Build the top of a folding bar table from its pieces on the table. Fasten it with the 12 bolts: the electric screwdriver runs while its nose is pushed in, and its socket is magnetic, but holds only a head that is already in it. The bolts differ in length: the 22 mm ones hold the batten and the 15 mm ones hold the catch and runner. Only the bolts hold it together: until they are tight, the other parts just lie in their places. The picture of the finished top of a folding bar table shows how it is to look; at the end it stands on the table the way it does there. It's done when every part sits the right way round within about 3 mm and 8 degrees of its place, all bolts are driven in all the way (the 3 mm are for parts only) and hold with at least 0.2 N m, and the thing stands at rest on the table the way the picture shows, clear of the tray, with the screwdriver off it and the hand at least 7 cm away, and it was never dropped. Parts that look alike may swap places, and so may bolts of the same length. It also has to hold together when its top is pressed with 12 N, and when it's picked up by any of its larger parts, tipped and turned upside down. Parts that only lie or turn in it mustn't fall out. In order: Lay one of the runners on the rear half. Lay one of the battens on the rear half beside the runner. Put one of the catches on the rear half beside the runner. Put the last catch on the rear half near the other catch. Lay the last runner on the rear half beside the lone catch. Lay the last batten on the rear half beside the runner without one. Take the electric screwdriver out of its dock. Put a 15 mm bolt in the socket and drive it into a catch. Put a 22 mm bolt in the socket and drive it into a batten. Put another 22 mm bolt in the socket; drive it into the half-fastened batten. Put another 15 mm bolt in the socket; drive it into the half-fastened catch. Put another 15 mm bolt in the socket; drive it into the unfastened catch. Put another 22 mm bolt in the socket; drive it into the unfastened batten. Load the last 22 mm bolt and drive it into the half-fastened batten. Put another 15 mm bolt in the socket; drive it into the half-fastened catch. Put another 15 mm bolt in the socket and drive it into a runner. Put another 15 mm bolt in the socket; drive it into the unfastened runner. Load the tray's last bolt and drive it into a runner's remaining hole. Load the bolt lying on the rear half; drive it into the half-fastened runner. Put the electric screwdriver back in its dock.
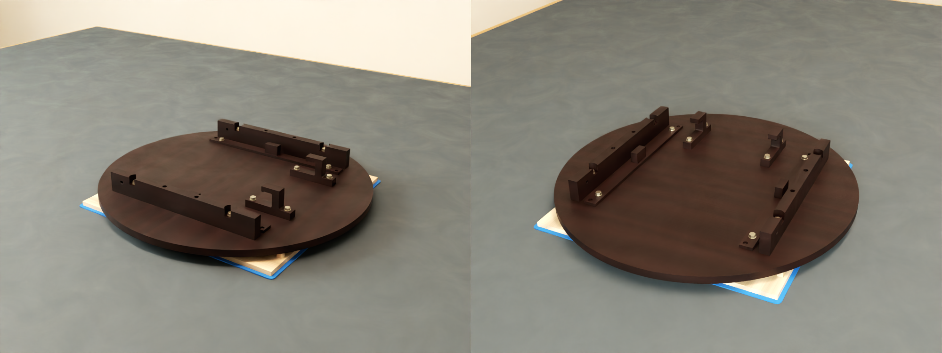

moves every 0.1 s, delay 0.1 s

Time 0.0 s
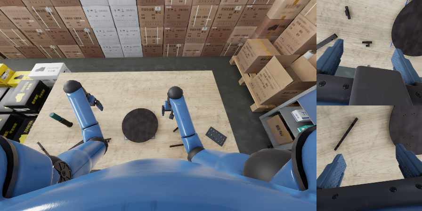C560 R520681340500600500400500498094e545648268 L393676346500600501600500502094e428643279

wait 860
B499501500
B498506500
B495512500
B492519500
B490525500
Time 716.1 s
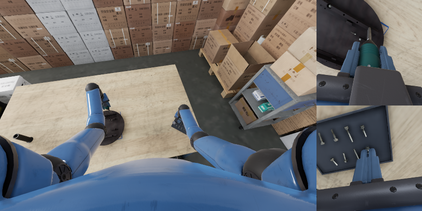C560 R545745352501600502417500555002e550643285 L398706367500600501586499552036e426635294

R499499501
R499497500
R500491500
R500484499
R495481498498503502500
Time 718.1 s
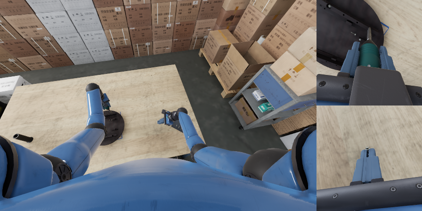C560 R500725342431572499498500600002e549647272 L398706367500600501586500552036e426635294

L500504499
hold
hold
hold
hold
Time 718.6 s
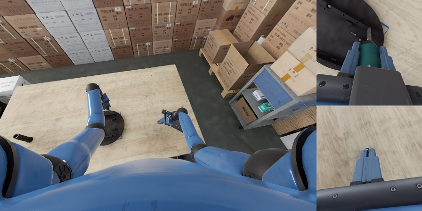C560 R500726342431572499498500600002e549647272 L398706367500600501586499552036e426635294

L500504499
hold
hold
hold
hold
hold
hold
L500504499
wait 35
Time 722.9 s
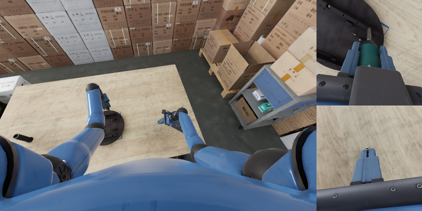C560 R500726342431572499498500600002e549647272 L398706367500600501586499552036e426635294

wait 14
L500502499
L500500499
L502495498
L504490498
L511484496499500497500
L520482493499500494500
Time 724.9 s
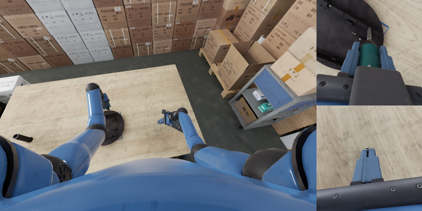C560 R500726342431573499498500600002e550647271 L400703366500600501586500552036e428636291

L532485488500500491500
L543489485500500489500
L550492484500500487500
L553493483500500486500
L553494482500500486500
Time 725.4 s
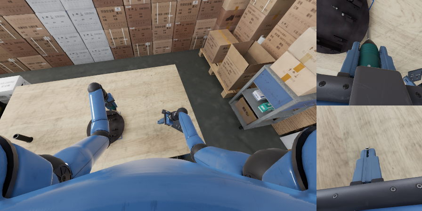C560 R500726342431572499498500600002e549647271 L418698361517599501584485552036e432641285

L553494481500500486500
L553493481501500485500
L553493481501500485500
L552493482500500486500
L550493483500500487500
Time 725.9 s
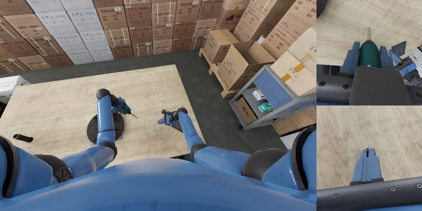C560 R500726342431573499498500600002e549647271 L447695350542591501578463551036e439647272

L546493485500500487500
L542494486500500488500
L532496489500500491500
L520497493500500495500
L510498497500500497500
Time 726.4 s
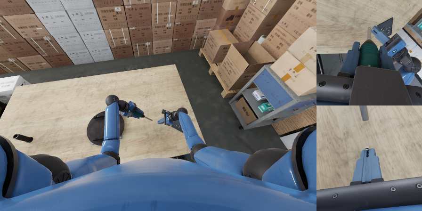C560 R500726342431572499498500600002e549647271 L470692342560580501568448551036e443649263

hold
hold
hold
hold
hold
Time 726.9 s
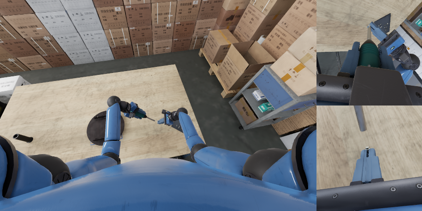C560 R500726342431572499498500600002e549647271 L472692342562578501567446551036e443649262

hold
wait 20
L501499499501501500500
L504501499503503500500
L507504499504504500500
L508507499504505500500
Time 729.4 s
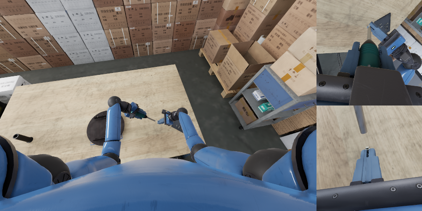C560 R500726342431573499498500600002e549647271 L474692342562579501569445548036e444649261

L507508500504505500500
L506506500504506500500
L504504500505506500500
R500499499 L503503500505505500500
L502502499504505500500
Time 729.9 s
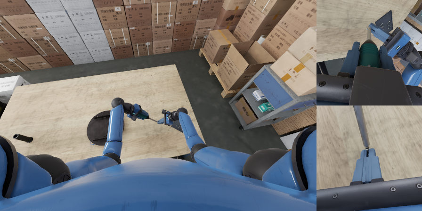C560 R500726342431572499498500600002e549647271 L477696342562579501573442535036e444649261

L502501499504505500500
L502500500505507500500
L501500500509512500500
L501500500513516500500
L501500499514517500500
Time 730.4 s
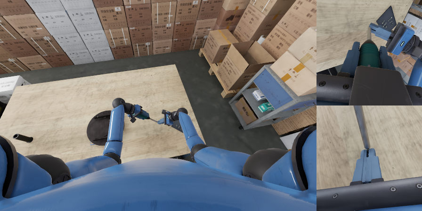C560 R500726342431573499498500600002e549647271 L478697342562579501578439515036e444649262

L501500499514517500500
L501500499514517500500
L501500499514518500500
L501500499514518500500
L502500499514518500500
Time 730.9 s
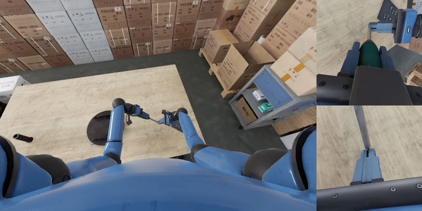C560 R500726342432573499498500600002e549647271 L478697342562579501576441473036e444649261

L502500499514517500500
L501500499513517500500
L501500499513518500500
L501500499514518500500
L501500499514518501500
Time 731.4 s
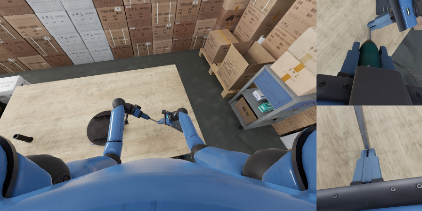C560 R500726342432573499498500600002e549647271 L478697342562579501560453435036e444649261

L501500499512515501500
L502501499507508500500
hold
hold
L501501500500500500500
hold
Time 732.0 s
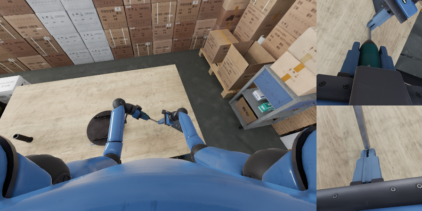C560 R500726342432573499498500600002e549647271 L478697341562579502548464420036e444649261

hold
hold
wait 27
L501500499499498500500
L501500499497496500500
L501500499496495500500
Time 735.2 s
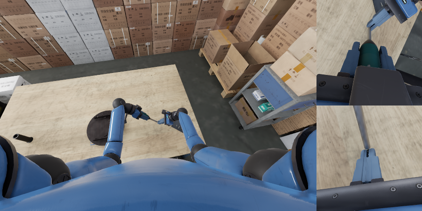C560 R500726342432573499498500600002e549647271 L478697341562579501549463421036e444649261

L501500499496494500500
L501501499493491500500
L501501500489485499500
L501501500485481499500
L501501499484480499500
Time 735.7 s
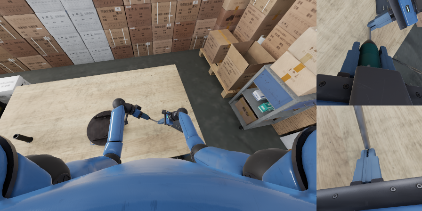C560 R500726342432573499498500600001e549647271 L478697342562579501564451441036e444649261

L501500499484479500500
L501500499484479500500
L501501499484480499500
L501501499484479499500
L501501499483479499500
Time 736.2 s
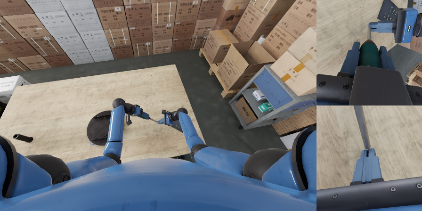C560 R500726342432573499498500600002e549647271 L478697341561579502578440485036e444649261

L501501499483479499500
L501501499484479499500
L501500499484479499500
L501500499484480499500
L501501499484480499500
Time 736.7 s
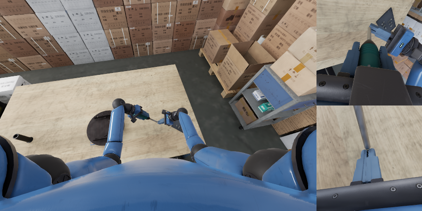C560 R500726342432573499498500600001e549647271 L478697341562579502575441529036e444649261

L501501499486483499500
L502501499
L502501499498497500500
L502501499
hold
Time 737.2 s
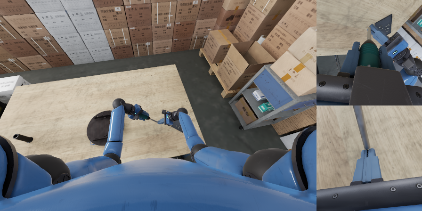C560 R500726342432573499498500600001e550647271 L478698341561579501568446550036e444649261

hold
hold
hold
hold
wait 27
L501499499501502500500
